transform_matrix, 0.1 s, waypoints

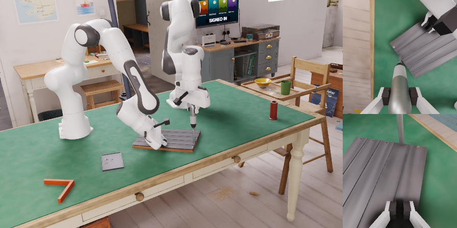R 496 -44 34, 29 64 -71, 87 -48 -8, 11. L 570 81 197, 1 0 -100, -98 -18 -1, 30. Camera 1823 -744 797, -81 45 -38, 51 86 -5
right matrix: 0.395 0.872 0.290 0.496 0.594 -0.483 0.643 -0.044 0.701 -0.081 -0.709 0.034; gripper: 0.011
left matrix: 0.177 -0.984 0.007 0.570 -0.984 -0.177 0.004 0.081 -0.002 -0.007 -1.000 0.197; gripper: 0.030

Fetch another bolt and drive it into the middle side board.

right matrix: 0.398 0.871 0.288 0.496 0.594 -0.484 0.643 -0.044 0.699 -0.085 -0.710 0.032; gripper: 0.012
left matrix: 0.176 -0.984 0.004 0.569 -0.984 -0.176 0.001 0.082 0.000 -0.004 -1.000 0.202; gripper: 0.000
